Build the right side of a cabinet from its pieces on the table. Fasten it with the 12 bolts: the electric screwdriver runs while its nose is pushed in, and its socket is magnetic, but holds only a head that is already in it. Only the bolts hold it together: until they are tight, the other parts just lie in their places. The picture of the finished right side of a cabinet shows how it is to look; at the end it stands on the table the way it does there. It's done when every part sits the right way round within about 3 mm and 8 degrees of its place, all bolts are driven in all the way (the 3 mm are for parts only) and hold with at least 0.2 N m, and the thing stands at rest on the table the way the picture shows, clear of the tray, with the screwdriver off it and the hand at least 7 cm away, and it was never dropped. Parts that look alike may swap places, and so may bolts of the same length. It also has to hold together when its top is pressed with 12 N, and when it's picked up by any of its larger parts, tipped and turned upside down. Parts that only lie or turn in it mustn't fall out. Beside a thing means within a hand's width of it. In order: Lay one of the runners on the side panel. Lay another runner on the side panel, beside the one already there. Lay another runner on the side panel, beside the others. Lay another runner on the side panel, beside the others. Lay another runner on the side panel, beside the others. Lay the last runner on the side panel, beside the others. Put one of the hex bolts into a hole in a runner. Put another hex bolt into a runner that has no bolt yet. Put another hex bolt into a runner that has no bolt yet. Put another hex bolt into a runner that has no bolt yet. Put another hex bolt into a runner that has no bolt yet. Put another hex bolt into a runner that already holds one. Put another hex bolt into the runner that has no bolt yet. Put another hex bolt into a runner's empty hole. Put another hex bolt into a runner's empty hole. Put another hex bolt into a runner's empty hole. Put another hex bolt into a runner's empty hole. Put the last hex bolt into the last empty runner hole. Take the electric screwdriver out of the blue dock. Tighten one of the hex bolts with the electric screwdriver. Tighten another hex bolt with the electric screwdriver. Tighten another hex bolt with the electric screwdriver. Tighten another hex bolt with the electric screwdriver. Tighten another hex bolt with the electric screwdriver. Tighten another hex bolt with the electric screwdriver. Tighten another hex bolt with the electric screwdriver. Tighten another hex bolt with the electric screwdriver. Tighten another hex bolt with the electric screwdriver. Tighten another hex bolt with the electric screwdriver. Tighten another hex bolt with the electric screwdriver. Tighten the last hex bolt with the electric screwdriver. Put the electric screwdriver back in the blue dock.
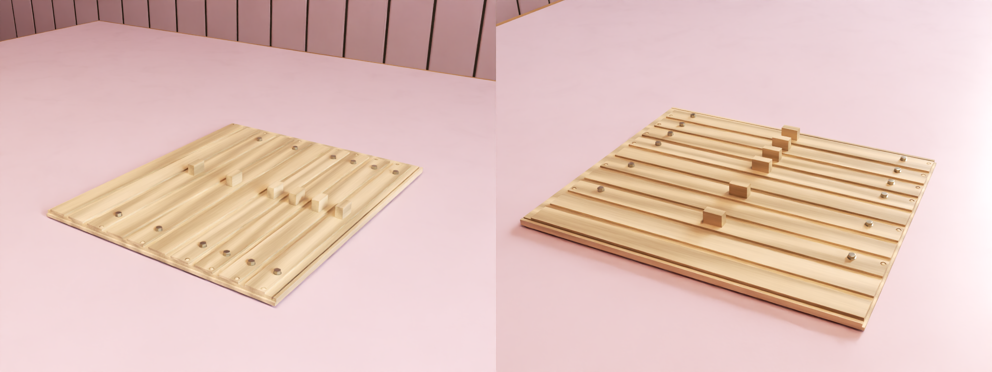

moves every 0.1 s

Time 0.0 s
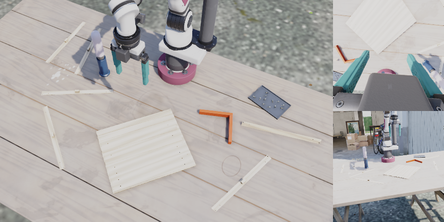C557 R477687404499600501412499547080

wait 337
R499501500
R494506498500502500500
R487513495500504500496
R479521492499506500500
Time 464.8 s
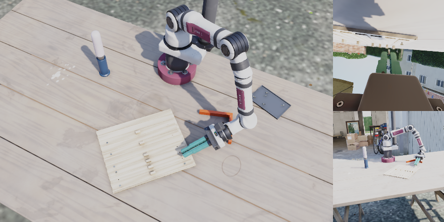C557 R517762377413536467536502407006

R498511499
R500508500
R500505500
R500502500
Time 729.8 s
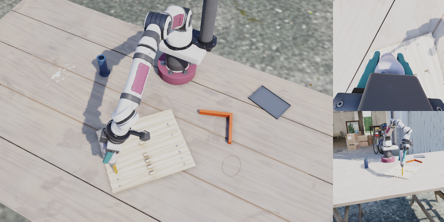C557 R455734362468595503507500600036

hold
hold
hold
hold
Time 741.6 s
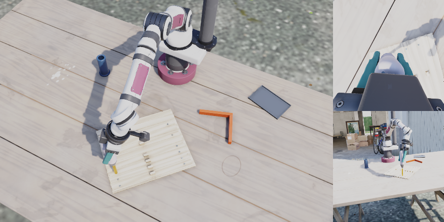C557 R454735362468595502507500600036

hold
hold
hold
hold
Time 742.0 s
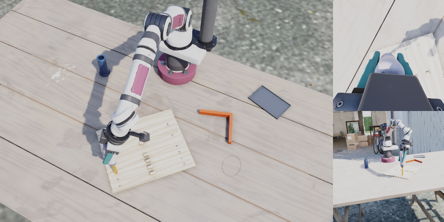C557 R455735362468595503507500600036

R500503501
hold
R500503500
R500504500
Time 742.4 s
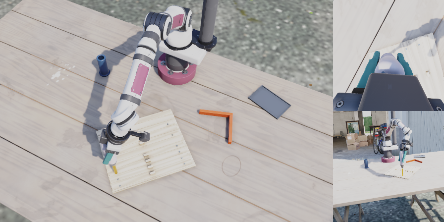C557 R455735362468595502507500600036

hold
hold
hold
hold
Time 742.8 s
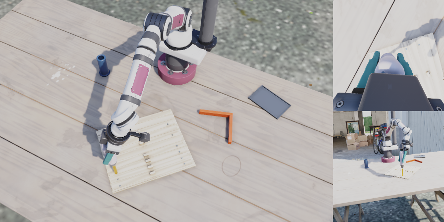C557 R455736362468595502507500600036

hold
hold
R499504501
hold
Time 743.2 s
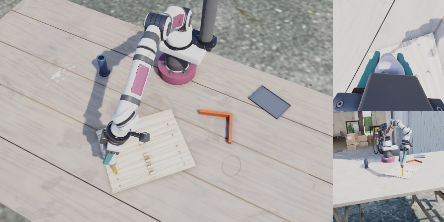C557 R454736362468595502507500600036

R500503500
hold
hold
hold
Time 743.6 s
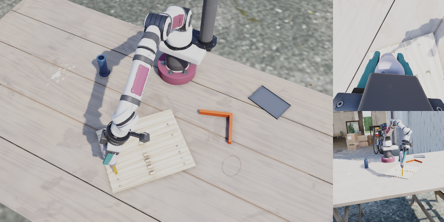C557 R454736362468595503507500600036

R500504500
hold
hold
hold
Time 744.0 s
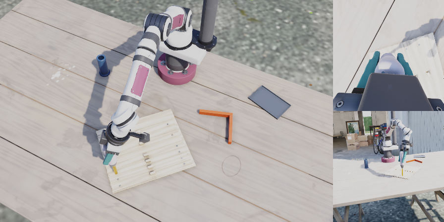C557 R455736362468595503507500600036

hold
hold
hold
hold
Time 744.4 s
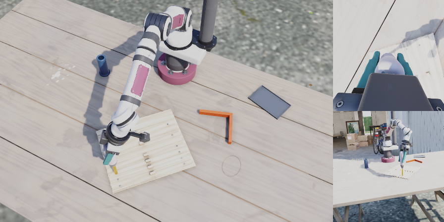C557 R455736362468595502506500600036

hold
hold
hold
hold
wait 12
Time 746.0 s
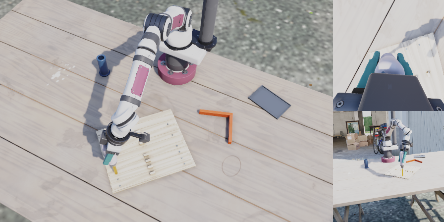C557 R455736362468595503507500600036

hold
hold
hold
hold
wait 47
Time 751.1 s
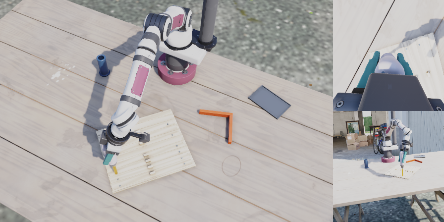C557 R455736362468595503507500600036

hold
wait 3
R503501500500500502500
R508497499501500505500
R512496499501500508500
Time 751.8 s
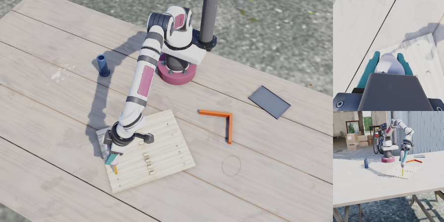C557 R456735362463593503507499600036

R514499499500500509500
R514500499501500509500
R515500499501500509500
R515501500500500509500
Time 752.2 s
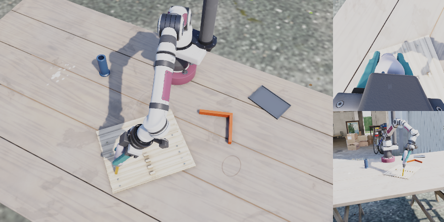C557 R463735361445584504507500600036

R515501499500500509500
R515502499501500508500
R514503499501500508500
R512503500501501508500
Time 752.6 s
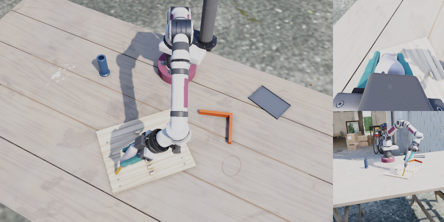C557 R469737361432573505507500600036

R509503500501501506500
R506500500500501503500
R502496501
R496492502499501496500
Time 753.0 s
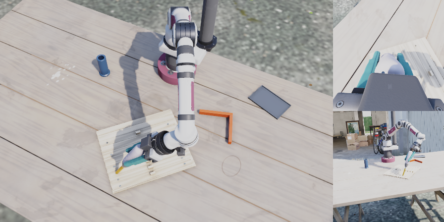C557 R471737361429570506508500600036

R490488504499501491500
R482485508499501486500
R474485512498500481500
R469486513498500480500
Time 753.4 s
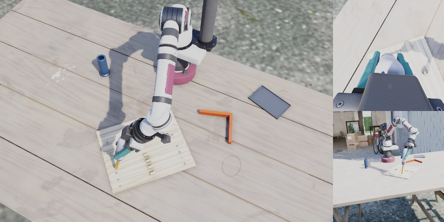C557 R461731365449586504509500600036

R469489513499500481500
R476494509499500485500
R485498505499500491500
R492501502499500496500
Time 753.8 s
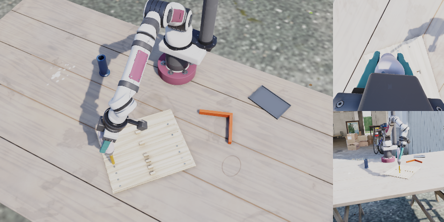C557 R452729369467594503509500600036

hold
hold
hold
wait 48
R501501499
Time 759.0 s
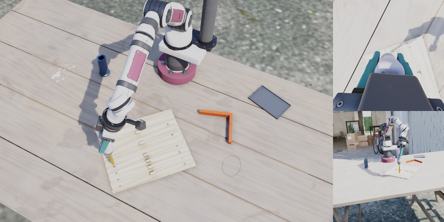C557 R452729369467594503509500600036

R503505498
R503506498
R501505499
R500504500
